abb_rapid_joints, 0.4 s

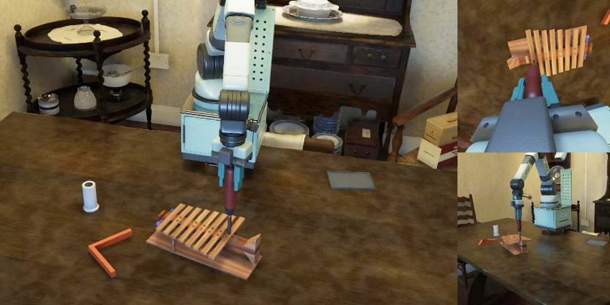R joints -27 32 -12 107 10 40 24, 452 113 231, 3 1 -100, -25 -97 -1, 32. Camera 1684 339 1072, -84 -16 -51, -21 98 4
MoveAbsJ [-27.2,32.3,-12.4,106.6,9.7,40.5,23.8], vmax, fine, tool0;
g_MoveTo 32.2;

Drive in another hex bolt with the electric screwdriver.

MoveAbsJ [-27.4,32.8,-12.5,106.6,9.5,40.4,24.0], vmax, fine, tool0;
g_MoveTo 0.0;
